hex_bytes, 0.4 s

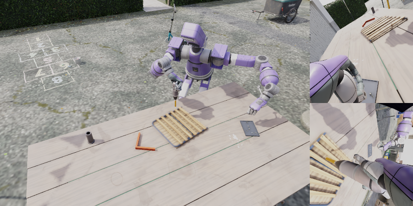R 132 804 1055, -9 63 -77, 95 30 13, 0, tips 70 93 79, 21 39 86, 5 39 74, -12 43 47. L 683 977 1029, -4 100 5, 81 1 59, 0, tips 18 -40 106, 19 -54 107, 7 -43 67, -10 -41 60. Base. Camera 1063, -1 64 76, 100 1 0

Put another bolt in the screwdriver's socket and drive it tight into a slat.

761C307596EB78285EFFF800800800800800800800800800800800800B257F57A485A54AD40FFF800800800800800800800800800800800800800800800
